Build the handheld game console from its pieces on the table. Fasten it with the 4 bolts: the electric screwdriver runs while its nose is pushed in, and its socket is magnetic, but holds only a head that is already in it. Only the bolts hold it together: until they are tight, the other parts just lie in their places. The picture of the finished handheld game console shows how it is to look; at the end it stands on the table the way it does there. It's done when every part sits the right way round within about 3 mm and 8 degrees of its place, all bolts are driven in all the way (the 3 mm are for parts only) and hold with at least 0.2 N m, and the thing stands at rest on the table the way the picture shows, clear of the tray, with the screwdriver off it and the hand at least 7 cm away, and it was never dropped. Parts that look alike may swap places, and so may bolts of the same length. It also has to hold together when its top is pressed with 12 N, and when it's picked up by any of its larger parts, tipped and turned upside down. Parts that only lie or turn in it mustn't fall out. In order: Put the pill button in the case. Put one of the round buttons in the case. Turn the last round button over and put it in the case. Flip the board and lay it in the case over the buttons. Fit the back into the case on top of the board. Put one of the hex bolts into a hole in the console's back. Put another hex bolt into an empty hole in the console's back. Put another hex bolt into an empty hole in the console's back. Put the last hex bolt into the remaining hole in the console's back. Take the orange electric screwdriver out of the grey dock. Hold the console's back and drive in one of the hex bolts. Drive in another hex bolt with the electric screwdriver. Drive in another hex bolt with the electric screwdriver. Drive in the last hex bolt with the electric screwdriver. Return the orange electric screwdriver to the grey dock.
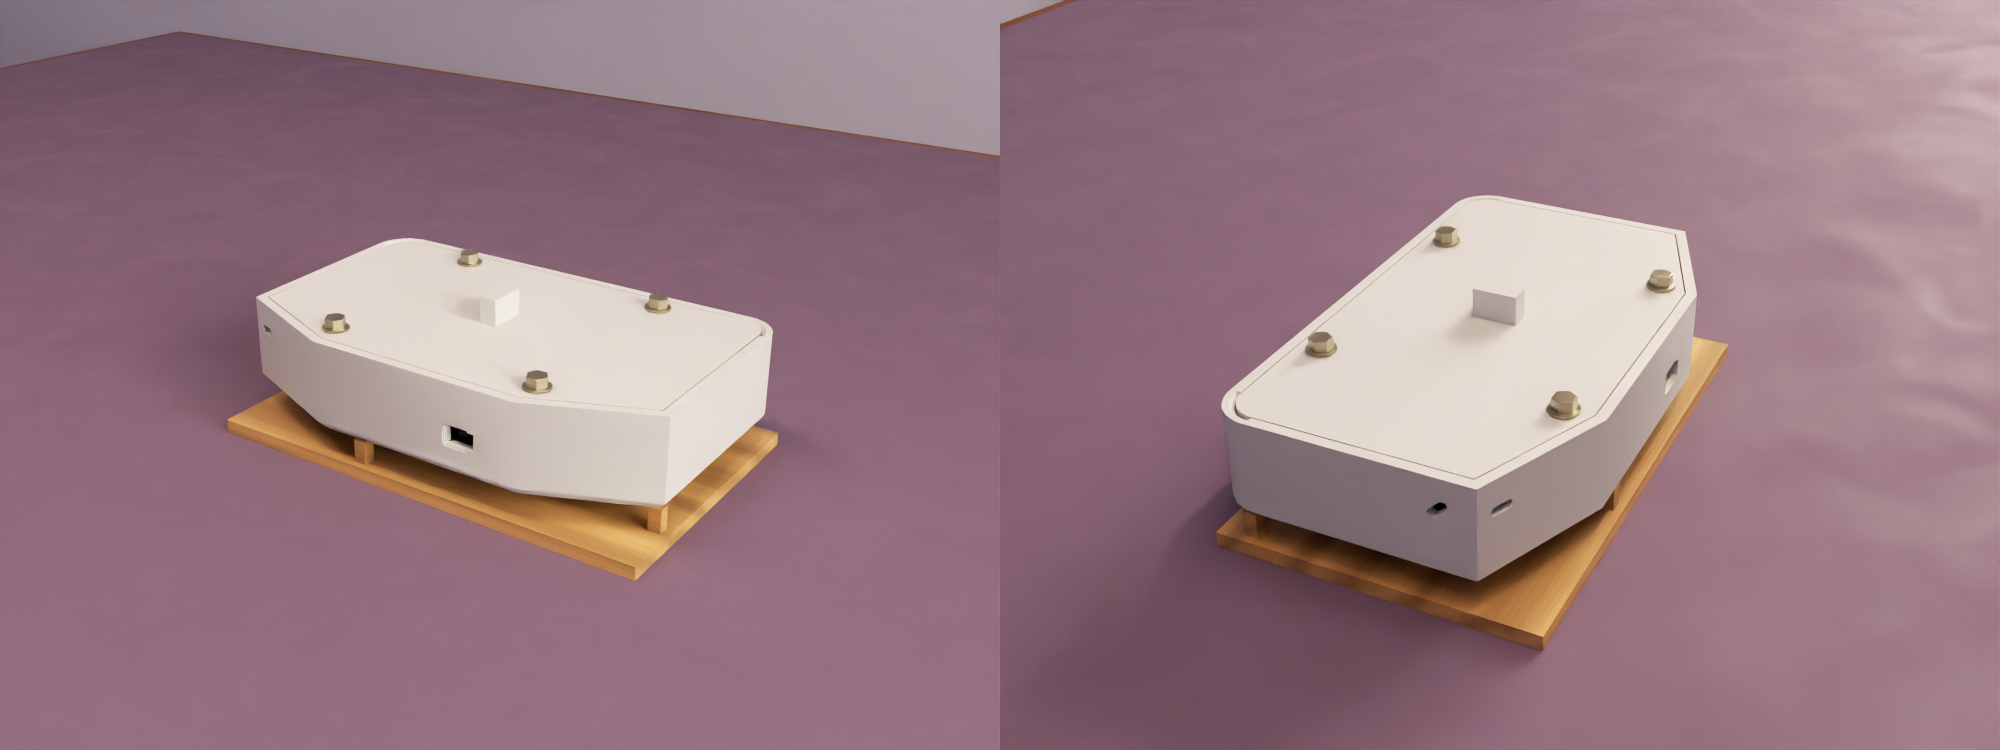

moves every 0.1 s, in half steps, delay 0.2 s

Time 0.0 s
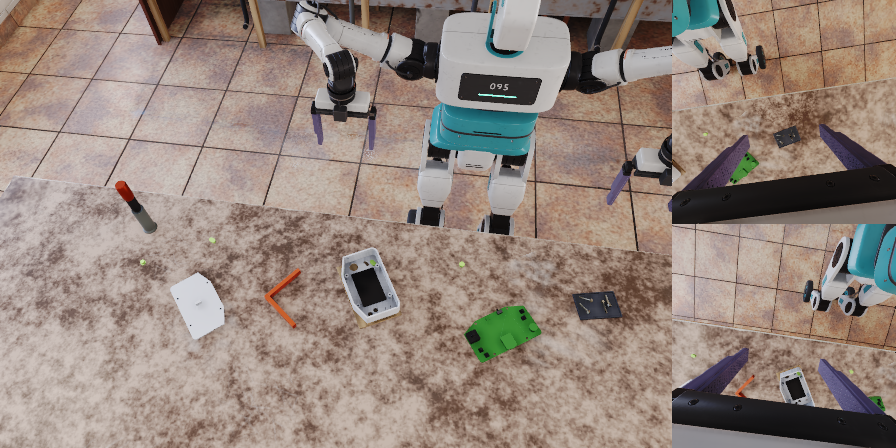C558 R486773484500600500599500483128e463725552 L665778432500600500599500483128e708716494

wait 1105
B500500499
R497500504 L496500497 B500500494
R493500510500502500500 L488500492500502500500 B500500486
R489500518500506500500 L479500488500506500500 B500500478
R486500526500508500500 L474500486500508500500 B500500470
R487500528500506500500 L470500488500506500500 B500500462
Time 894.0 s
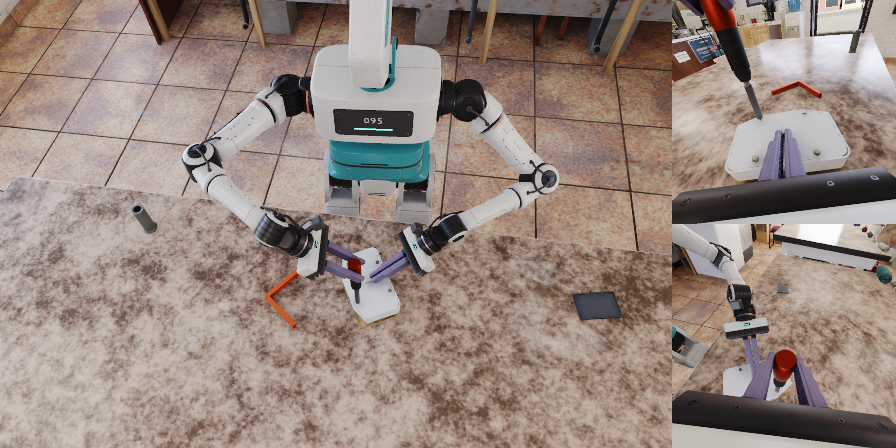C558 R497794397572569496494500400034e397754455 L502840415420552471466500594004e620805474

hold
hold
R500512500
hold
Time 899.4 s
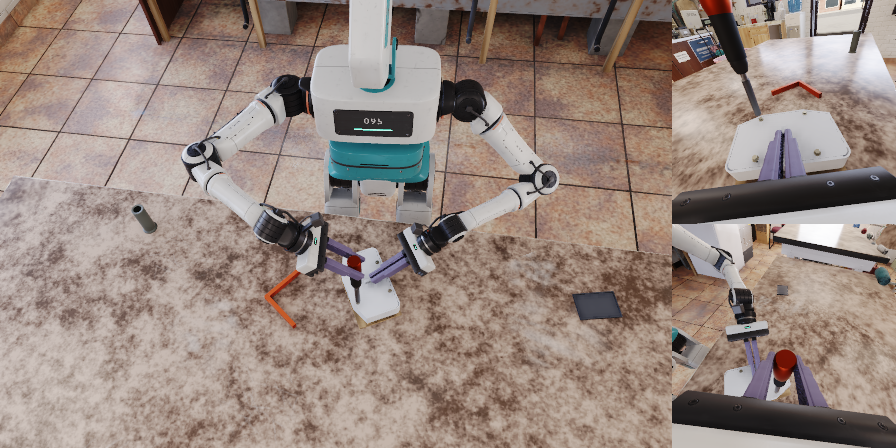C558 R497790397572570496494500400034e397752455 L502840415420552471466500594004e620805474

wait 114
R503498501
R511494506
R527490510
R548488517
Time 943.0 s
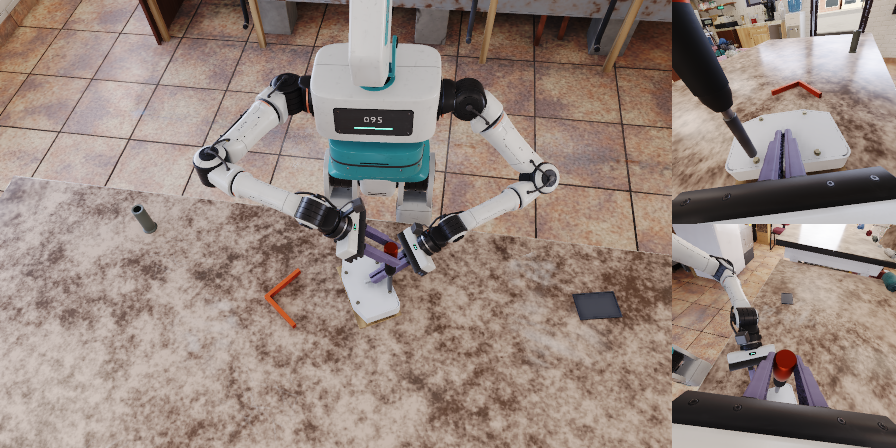C558 R519790406572569496494500400034e406749449 L502840415420552471466500594004e620804474

R498470501 L516494506
R496450502 L524480509
R488436503501504502500 L529468511
R470432512502508504500 L535462513
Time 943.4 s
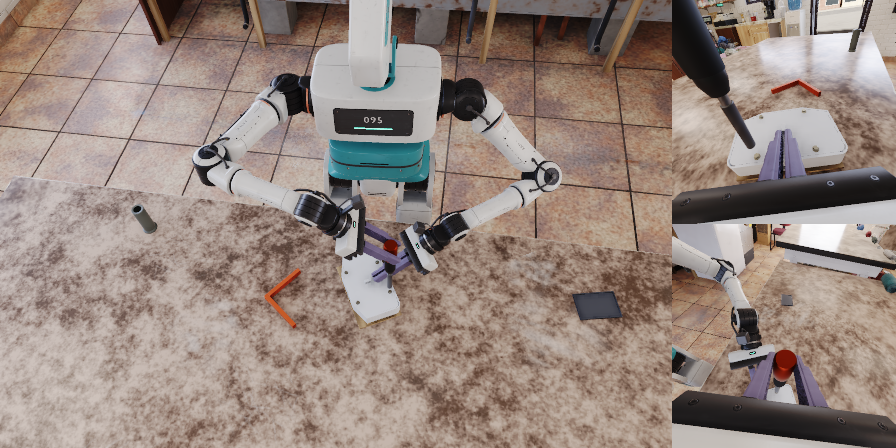C558 R518783405572569496494500400034e406747449 L505838416420553471466500594004e622802475

R447438518502512504500 L537460514
R423450525502516504500e442466551 L537458514
R408466530503518505500 L540460515500502500511
R402478530503520505500 L547458511
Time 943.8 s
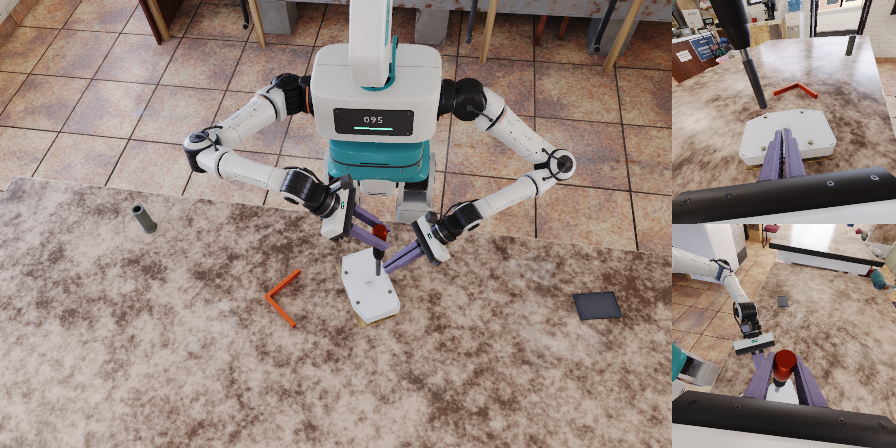C558 R507770409569572490485501401034e398738456 L513830418420553471466500594004e630792478

R400484531503520505500 L557458509501500502535
R398488532503518505500 L566456505
R398490532503518505500 L574456499500500500535
R398494532503520505500 L579456494
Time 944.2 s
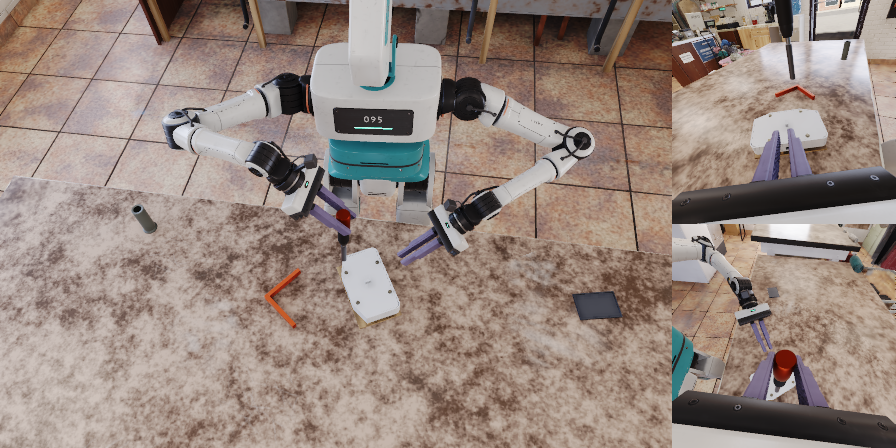C558 R485766416564574481470501405034e384738473 L526820421420553471466500594036e640775485

R396494533502520504500 L578458492
R396496533502520504500 L573460490
R396498533502520504500 L564466490
R397498535502520504500 L545478492
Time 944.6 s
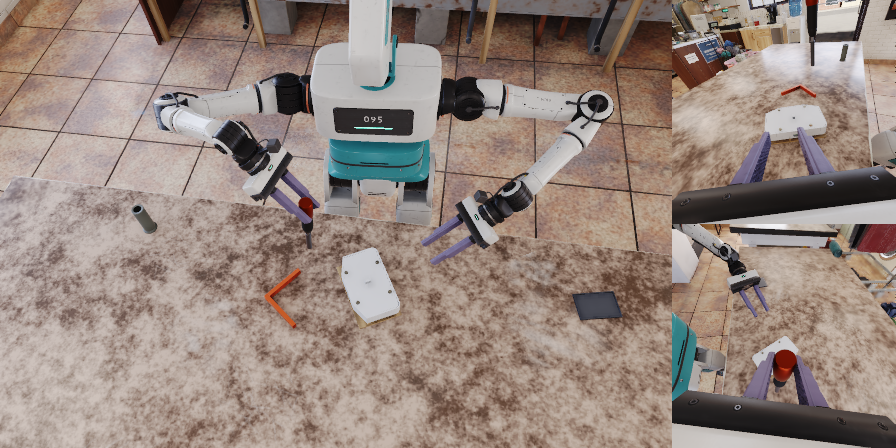C558 R462765423558576472455501411034e374743492 L543811419420553471466500594049e644752493

R397498535502520504500 L526488494
R395498531502520504500 L512496497
R395500531501520502500
R395500531501520502500
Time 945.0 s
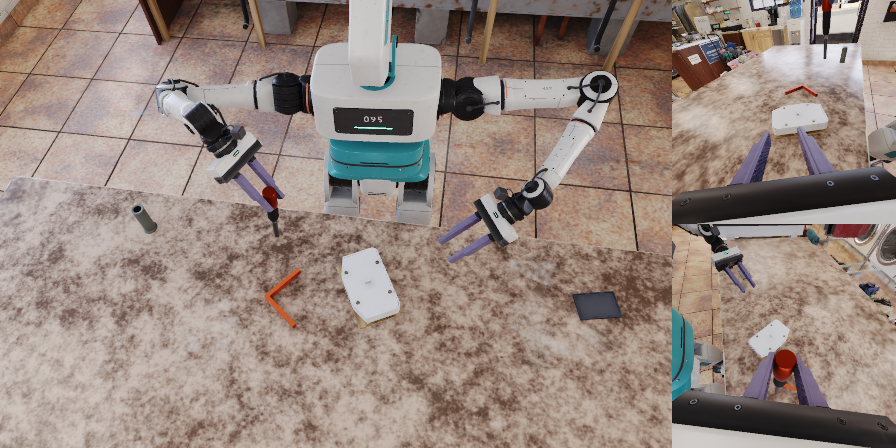C558 R439764431552578464442501419034e370749511 L550807418420553472466500594049e644745495

R395502531501520502500e504534565
R395504531499522503500
R395504531498522501500e510532555
R395502531500520500500
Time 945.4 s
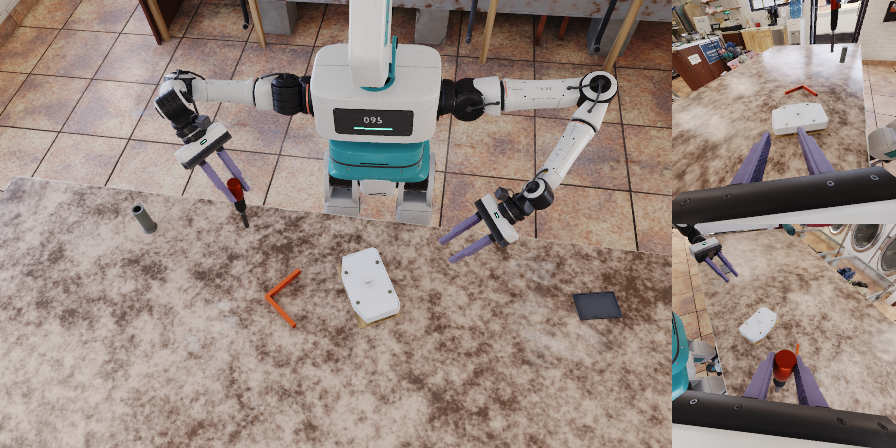C558 R416765438545578456429500429034e370757527 L550808417420553472466500594049e644746496

R397504530500520500500e512524541
R397504530498520501500
R396506533498520501500
R395508536498522501500e511520528
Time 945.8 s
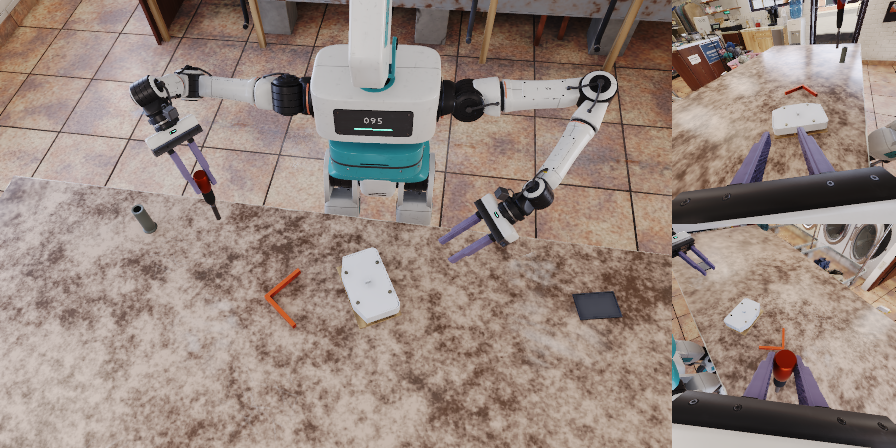C558 R393766444538577448419499441034e373762537 L550807418420553472466500594049e644746496

R394504534498522501500
R394502532497520499500
R396504533497520499500
R396506533496522500500e505506506 L500500500
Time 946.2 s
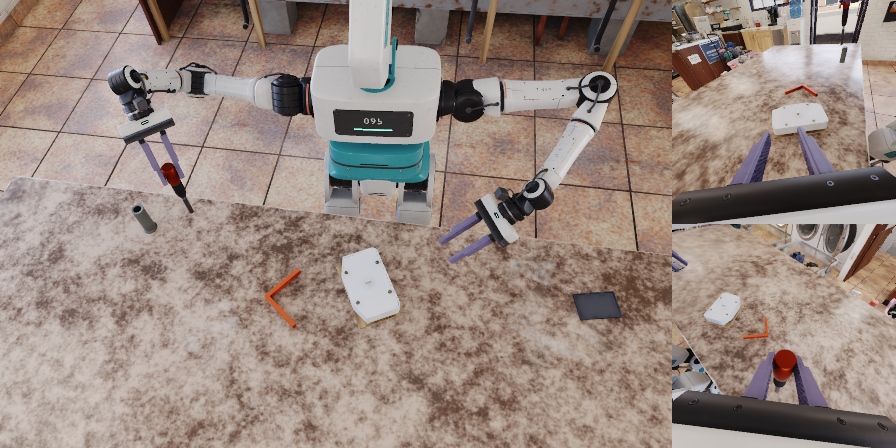C558 R370767452529576442411499454034e375765543 L550807418420553472466500594049e644746496

R394506532496522500500
R395508531495520498500
R396510533495520498500e497496493
R395512531496520500500 Le501504502
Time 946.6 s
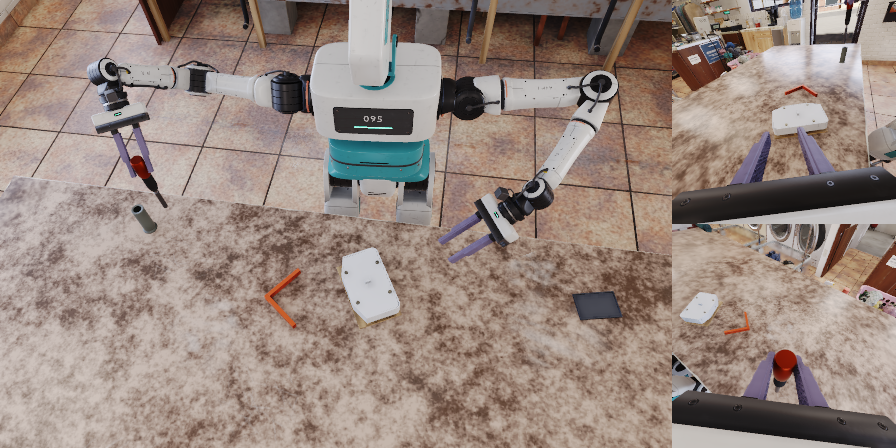C558 R347769460521573435405500469034e376766544 L550807418420553472466500594049e644745495

R402518530497520499500
R419526525497518499500
R441530516496512500500
R467530509498506501500
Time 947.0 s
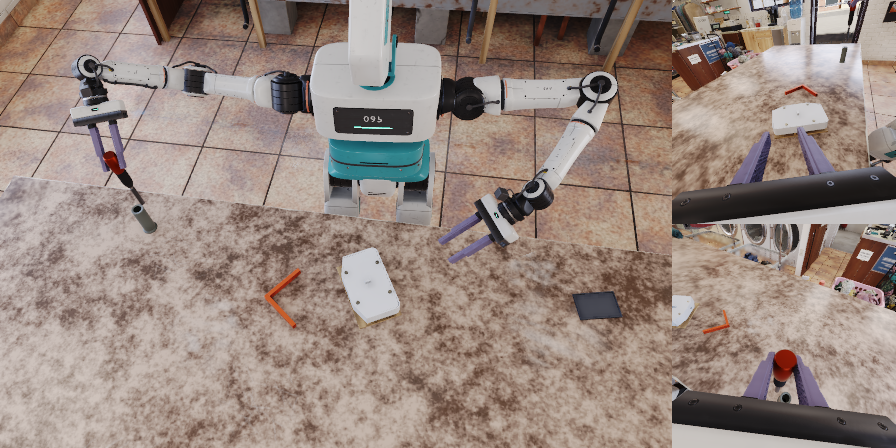C558 R326774467513570430402501483034e375764542 L550807417420553472466500594049e644746495

R487524501500504500500
R497516499
R500506500
hold
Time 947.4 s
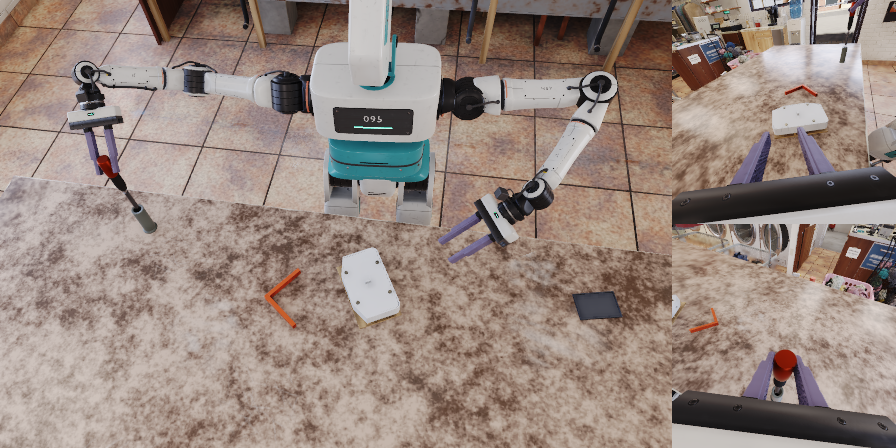C558 R321779468510570429401501486034e376765543 L550807418420553472466500594049e644746495

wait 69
R500500500
R500504500
R499512503
R499522503
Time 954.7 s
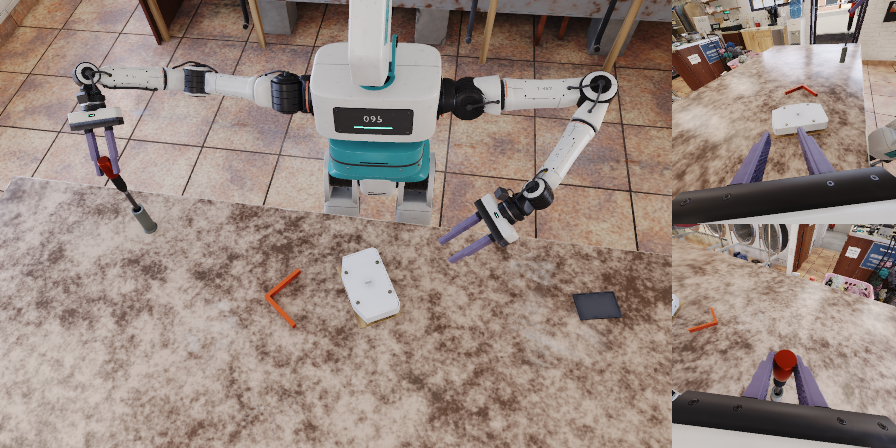C558 R321780468510570429401501486034e376766543 L550807418420553472466500594049e644746495

R499534503
R500544500
R500550500e508524512
R501552502
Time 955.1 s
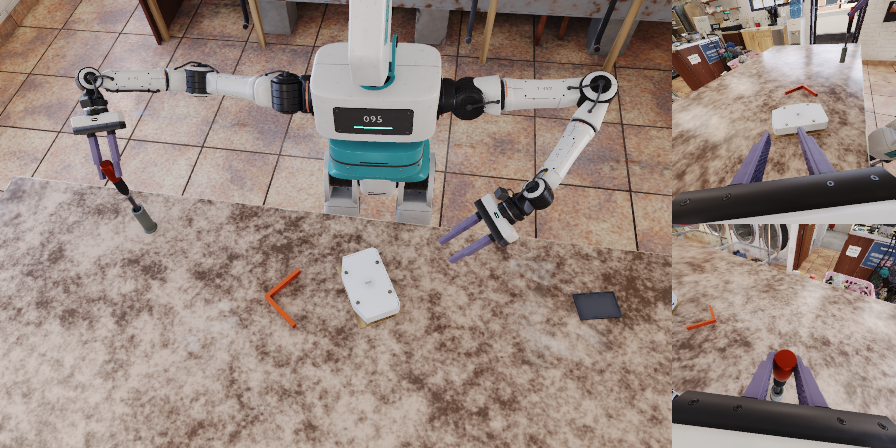C558 R321787468511570429401501486034e377768546 L550807418420553472466500594049e644746495

R501552502
R501550502
R501544502
R501536502
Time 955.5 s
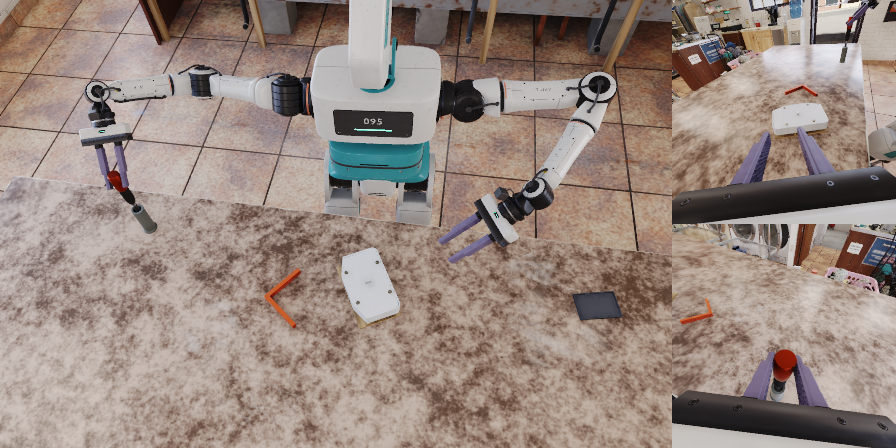C558 R321799468511570429401501486034e379772548 L550807418420553472466500594049e644747496

R501526502
R500516500e503510496
R500508500
R500504500
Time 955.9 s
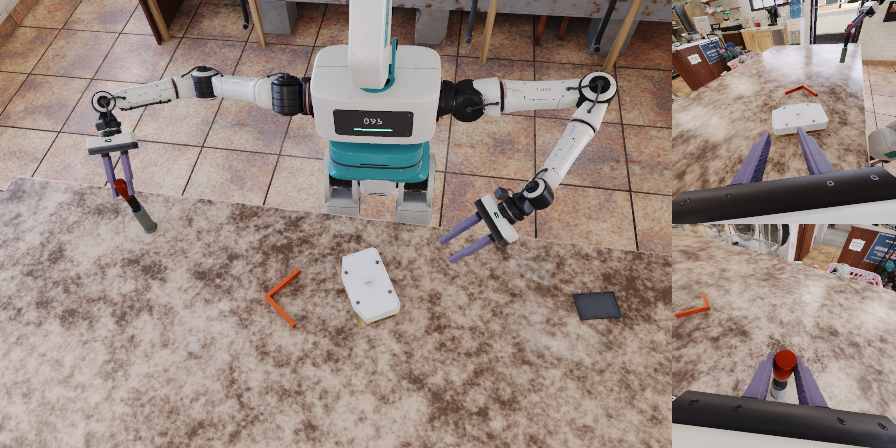C558 R321806468511570429401501486034e380775549 L550807418420553472466500594049e644747496

R501502502
hold
hold
hold
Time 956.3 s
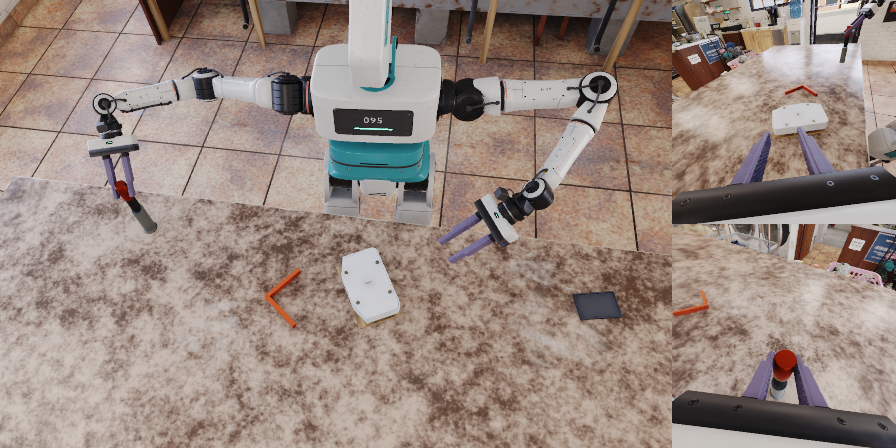C558 R321808468510570429401500486034e380775549 L550807418420553472466500594049e644747496

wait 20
R502500499500500500528
hold
hold
hold
hold
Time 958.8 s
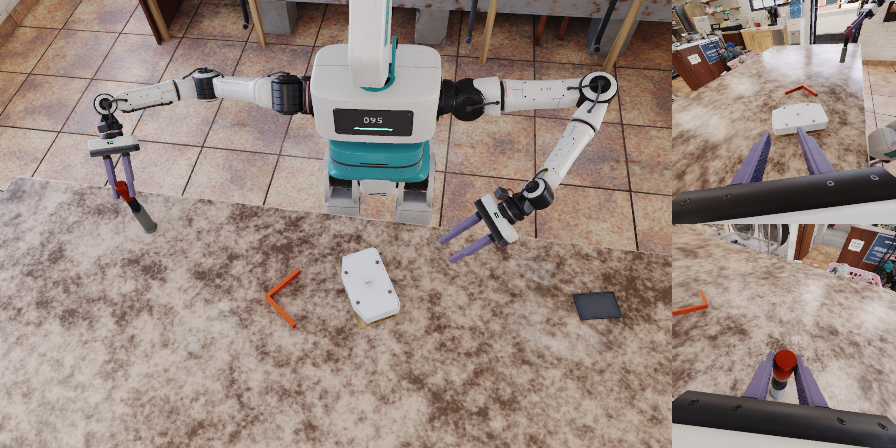C558 R321808468510569429401500486055e380775549 L550807418420553472466500594049e644746496

hold
R499498503
R499494507
R499486516
R497474528
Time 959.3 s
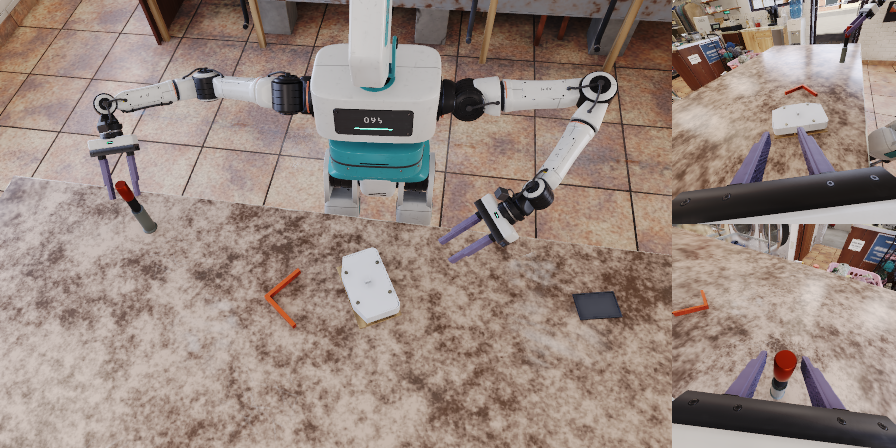C558 R321807468510569429401500486062e380775549 L550807418420553472466500594049e644746496

R495466536
R494464538
R495466533
R498476523
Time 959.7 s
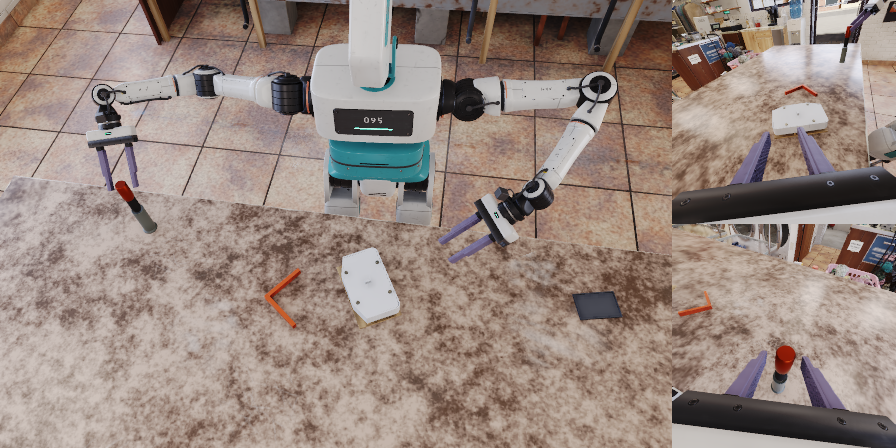C558 R320801475510569429401500486062e380773551 L550807418420553472466500594049e644747496

R498486514
hold
hold
hold
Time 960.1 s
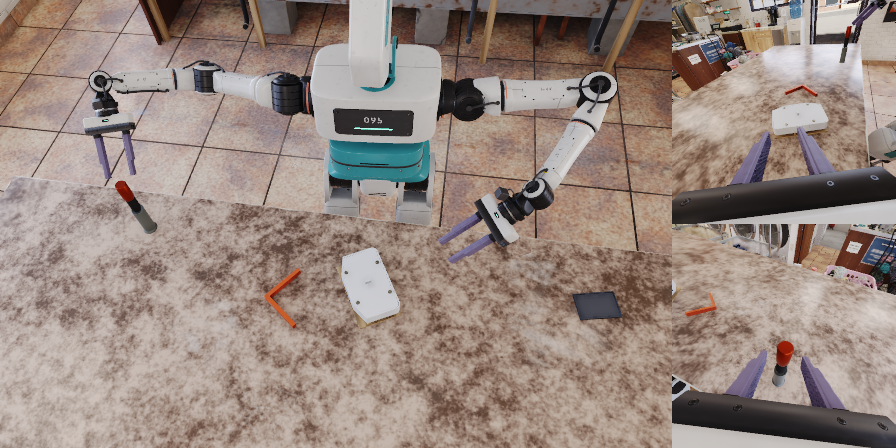C558 R319796479510569429401500486062e380771551 L550807418420553472466500594049e644747496

hold
hold
hold
hold
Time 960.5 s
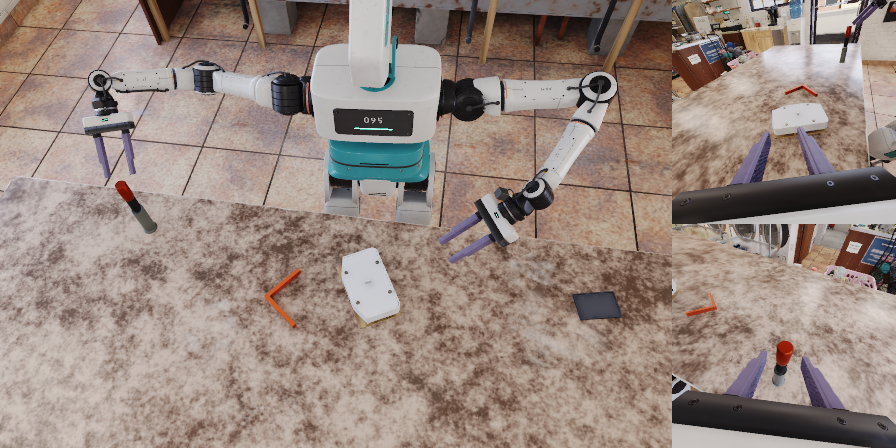C558 R319796479510569429401500486062e380771551 L550807418420553472466500594049e644746496

hold
hold
hold
hold
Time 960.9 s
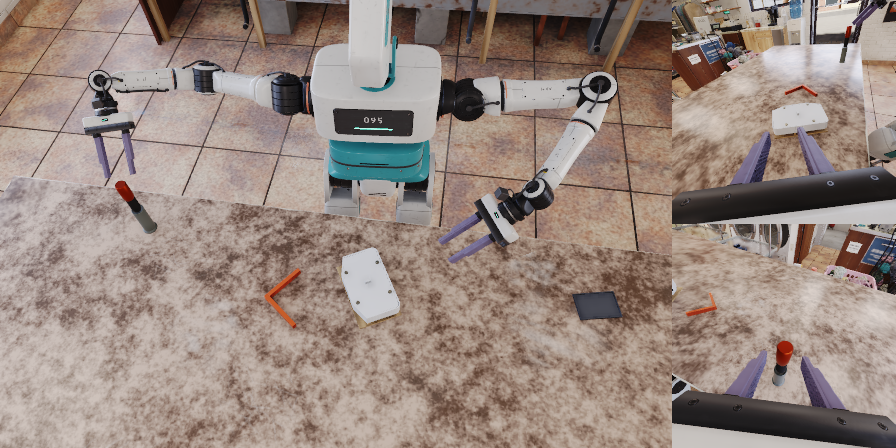C558 R319796479510569429401500486062e380771551 L550807418420553472466500594049e644746496

done
